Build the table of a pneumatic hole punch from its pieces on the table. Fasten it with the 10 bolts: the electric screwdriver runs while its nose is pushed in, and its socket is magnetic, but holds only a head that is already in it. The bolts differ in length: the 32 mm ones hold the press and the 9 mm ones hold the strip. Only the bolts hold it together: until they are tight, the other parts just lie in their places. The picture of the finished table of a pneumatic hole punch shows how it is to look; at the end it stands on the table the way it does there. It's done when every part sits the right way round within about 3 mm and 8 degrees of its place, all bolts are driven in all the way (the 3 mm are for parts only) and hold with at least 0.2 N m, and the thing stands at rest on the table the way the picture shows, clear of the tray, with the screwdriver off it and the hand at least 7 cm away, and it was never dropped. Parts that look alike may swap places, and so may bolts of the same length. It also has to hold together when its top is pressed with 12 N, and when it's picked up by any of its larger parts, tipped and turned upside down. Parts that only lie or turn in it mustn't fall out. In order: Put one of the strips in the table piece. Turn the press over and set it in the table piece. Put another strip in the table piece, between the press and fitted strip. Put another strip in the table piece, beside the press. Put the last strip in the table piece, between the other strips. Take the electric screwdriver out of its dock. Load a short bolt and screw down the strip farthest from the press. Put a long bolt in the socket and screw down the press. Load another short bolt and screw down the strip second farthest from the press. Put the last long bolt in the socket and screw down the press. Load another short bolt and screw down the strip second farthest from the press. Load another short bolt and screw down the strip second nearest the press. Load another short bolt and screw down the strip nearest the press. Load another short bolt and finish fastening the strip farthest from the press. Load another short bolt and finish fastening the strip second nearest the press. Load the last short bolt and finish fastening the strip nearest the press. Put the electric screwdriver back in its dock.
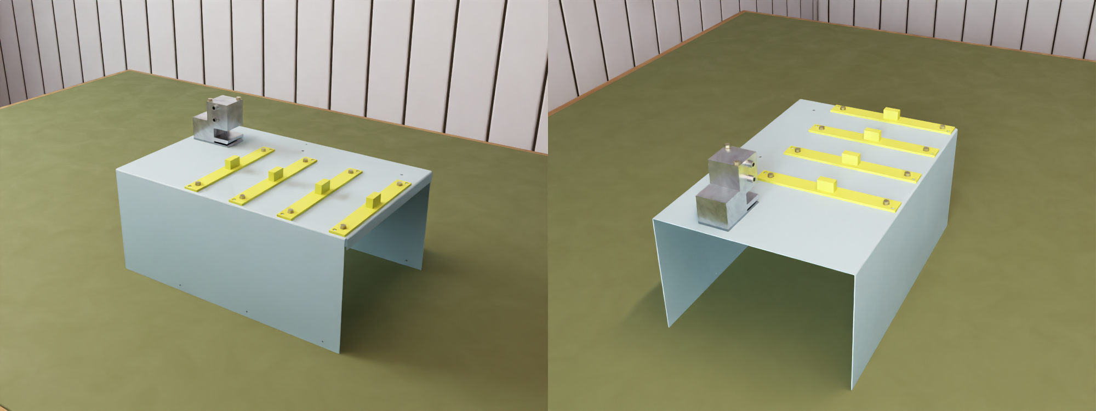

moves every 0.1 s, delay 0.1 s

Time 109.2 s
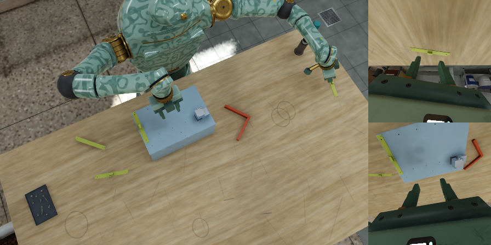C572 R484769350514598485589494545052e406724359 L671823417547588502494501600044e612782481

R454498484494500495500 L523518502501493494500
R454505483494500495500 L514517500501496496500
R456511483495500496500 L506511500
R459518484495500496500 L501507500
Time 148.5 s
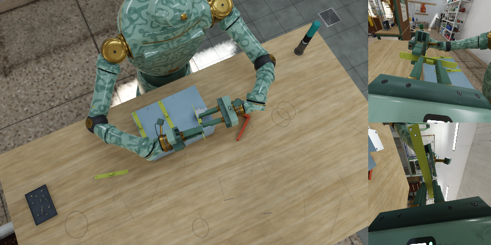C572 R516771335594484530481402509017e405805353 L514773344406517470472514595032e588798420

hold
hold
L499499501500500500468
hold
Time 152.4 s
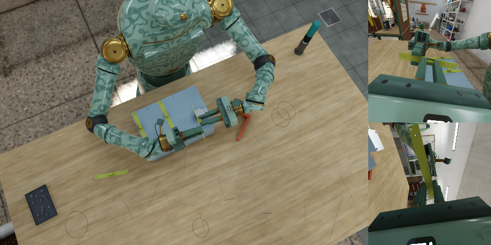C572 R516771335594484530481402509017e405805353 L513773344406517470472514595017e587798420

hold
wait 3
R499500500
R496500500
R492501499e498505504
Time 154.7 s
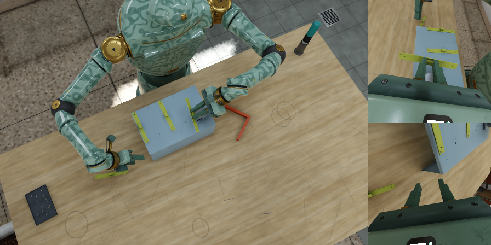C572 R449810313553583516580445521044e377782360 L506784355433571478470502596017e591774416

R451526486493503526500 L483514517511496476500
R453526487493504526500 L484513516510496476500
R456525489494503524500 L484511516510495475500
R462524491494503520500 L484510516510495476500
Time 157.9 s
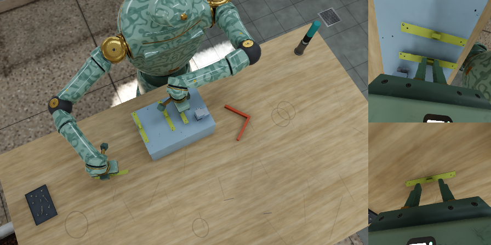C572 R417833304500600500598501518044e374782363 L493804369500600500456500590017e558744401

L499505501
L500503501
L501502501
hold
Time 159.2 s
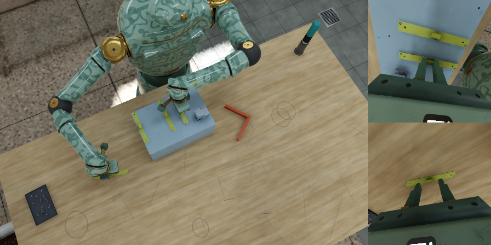C572 R417833304500600500598501518044e374782363 L493806369501600500456500590017e558745400

hold
hold
L501503500
hold
L500504500
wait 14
L501503500
L501501499
L502501499
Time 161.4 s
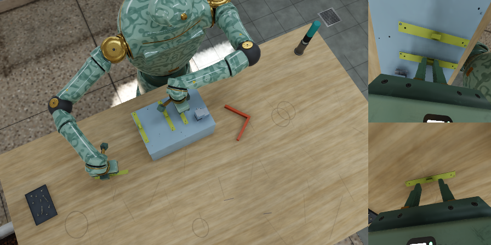C572 R417833304500600500598501518044e374782363 L493806369501600500456500590017e558745400

hold
L501502501
L501502502
hold
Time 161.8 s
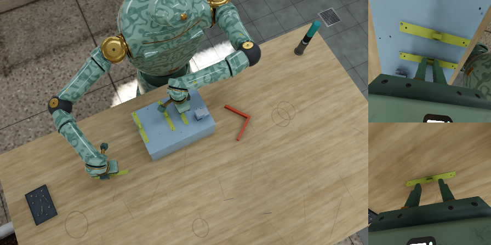C572 R417833304500600500598500518044e374782363 L493806369500600500456500590017e558745401

L500502502
L499502501
L499502500
hold
L500502499
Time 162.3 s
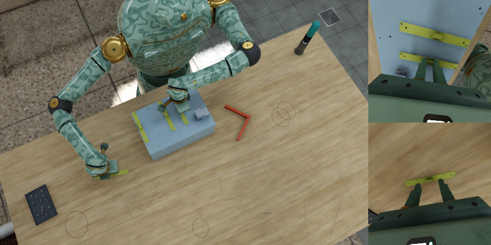C572 R417833304500600500598501518044e374782363 L493806369501600500456500590017e558745400

L501501500
L501500501
L501501502
hold
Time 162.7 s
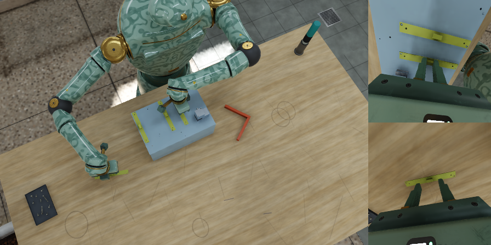C572 R417833304500600500598500518044e374782363 L493806369501600500456500590017e558745400

hold
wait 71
R500499501500500500497
R500501500500500500507
R500503499500500500490
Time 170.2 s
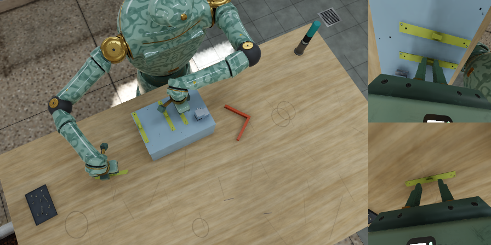C572 R417833304500600500598500518041e374782363 L493806369500600500456501590017e558745400

R500507499500500500491
R500510500
R500511500
R500509500
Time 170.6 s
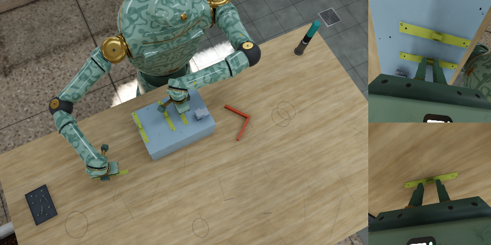C572 R417837303500600500598500518032e374784363 L493806369500600500456501590017e558745400

R500507500
R500506501
R500504501
R500502501
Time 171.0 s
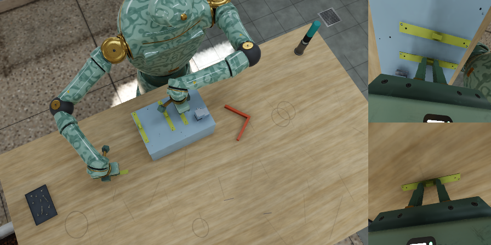C572 R417840303500600500598500518032e375785363 L493806369500600500456501590017e558745400

hold
hold
R500499500500500500468
hold
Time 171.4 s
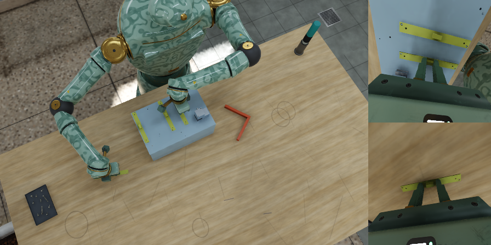C572 R417841303500600500598500518030e375785363 L493806369500600500456501590017e558745400

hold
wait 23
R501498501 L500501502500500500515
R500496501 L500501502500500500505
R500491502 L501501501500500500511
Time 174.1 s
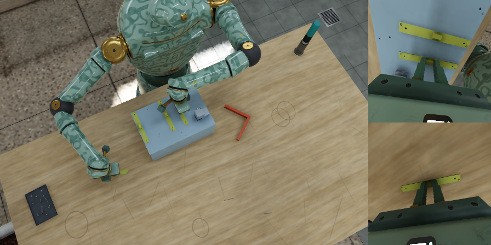C572 R417840303500600500598500519017e375785363 L493807369500600500456500590032e558746400

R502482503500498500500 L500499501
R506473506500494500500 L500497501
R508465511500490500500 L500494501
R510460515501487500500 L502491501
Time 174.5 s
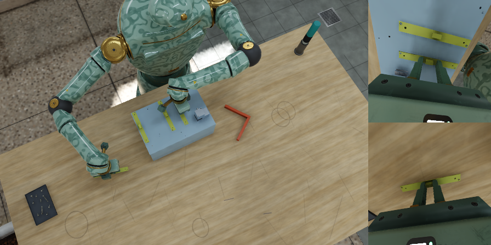C572 R419831305500600499597500524017e374783363 L493806369500600500456500590032e558746401

R514459518501484500500 L507486502
R518459520501482500500 L514481504498500499500
R519459522501480501500 L523478508497500499500
R520460523501478500500 L531477512496500499500
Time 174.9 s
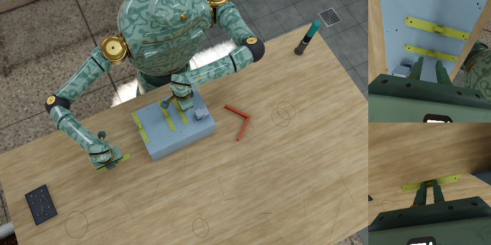C572 R426811314499600500586501551017e374776362 L499798371501600497456503590032e564740405

R521463522501477500500 L539477514495499499500
R522468523501476500500e507481493 L543477516495499499500
R523475525501475500500 L544479516495500499500
R523481528501474500500e506483496 L544480517494500499500
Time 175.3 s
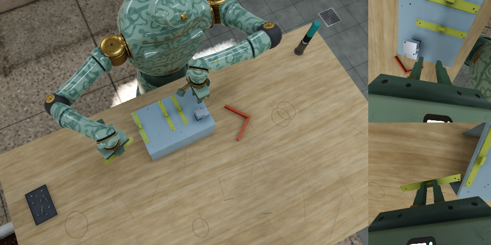C572 R435798324500600500563500578017e377769359 L517789377502599489455511589032e580735417

R524489527500473500500e507484496 L543482518494500499500
R525495527500473500500 L543484520495500499500
R525500527501473500500e510494492 L544488519495500499500
R525503526501473500500 L546492518494500499500
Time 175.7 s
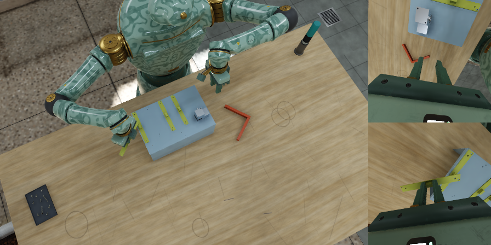C572 R444795335499600499532501595017e379765357 L533782384502598481456518588032e592734430

R525505527501473500500 L548497519494500499500
R525504528501473499500 L548499519494500498500
R525501528501473499500 L547503518494500498500
R524498525501474500500e520494490 L546506517495500498500
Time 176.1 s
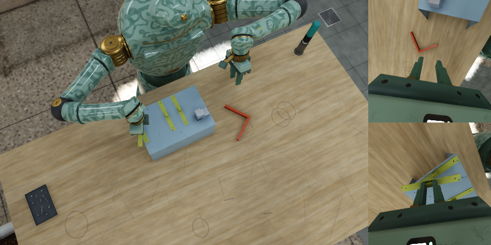C572 R456797348500600500486500599017e388764352 L556782393504595470456528585032e608744455

R522497523500477500500 L546509518495500499500
R518499520500481499500e517494492 L544510519494500499500
R512505514501487500500 L543511518494499499500
R507507507501493500500 L544510516494499499500
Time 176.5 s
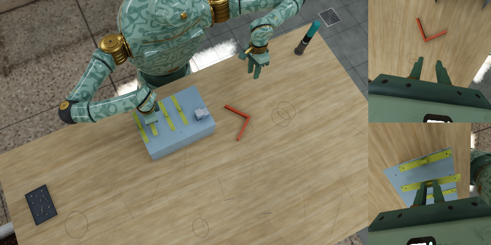C572 R464797356500600500460500592017e394762349 L573786400504593463457535583032e612754472

R502506503500497499500 L545508518494500498500
R499505502 L542508519494500498500
R499503500 L538507515495500499500
R500501499 L530505511496500499500
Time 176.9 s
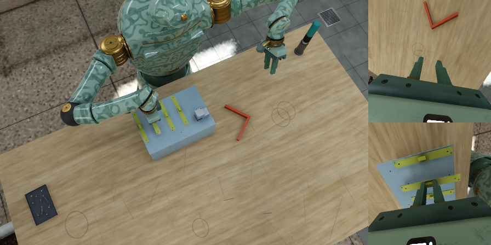C572 R465799357500600501456500590017e395764348 L591789407505589455457543579032e610765494

L520504508
L511502505499499500500
hold
hold
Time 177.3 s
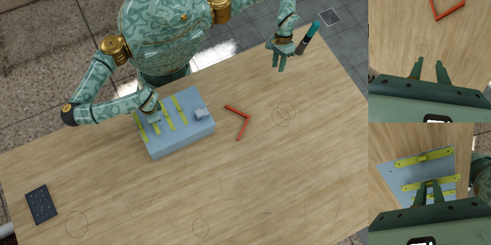C572 R465800357500600501456499590017e395764348 L599791410506588452457546578032e607769503

hold
hold
L500500500
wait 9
R500501500
R500504500
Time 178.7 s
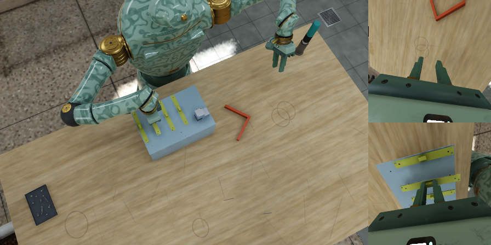C572 R465800357500600501456499590017e395764348 L599791410506588452457545578032e607769503

R501508500
R502511500499499500500
R502511500
R502511500499500500500
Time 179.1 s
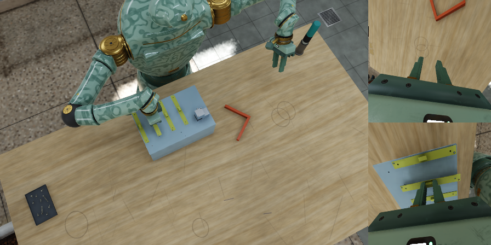C572 R466804356500600500455500590017e396767347 L599791410506588452457545578032e607769503

R501508500
R500506500
R499503500
R499504500
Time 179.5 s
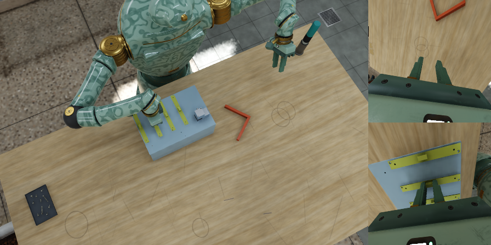C572 R466807356500600499456501590017e396769347 L599791410506588452457546578032e607769503

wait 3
R500502500
R500502501
hold
hold
R499502501
hold
R499502500
hold
R500502500
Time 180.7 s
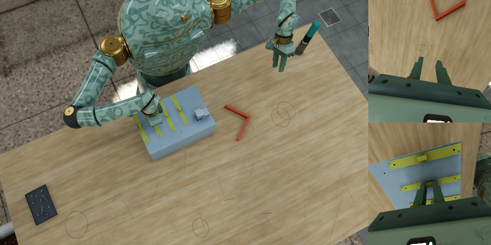C572 R466807356500600499456501590017e396769347 L599791410506588452457546578032e607769503

R500503500
hold
R500504501
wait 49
R500504501500500500514 L501498502500499500500
R500504501500500500505 L504496505500497501500
R500503500500500500514 L508492511499492503500
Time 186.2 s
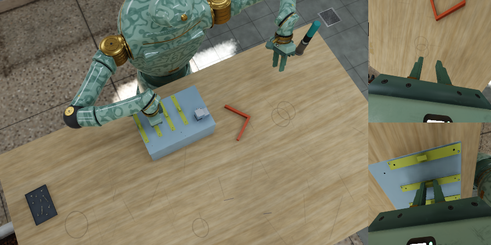C572 R466807356500600499456501590027e396769347 L600791410506588452456545577032e607769503

R500500499 L513487518499487505500
R500498499 L518484526499482508500
R500495500 L522481533499479510500
R498490499499500499500 L525481537499476510510
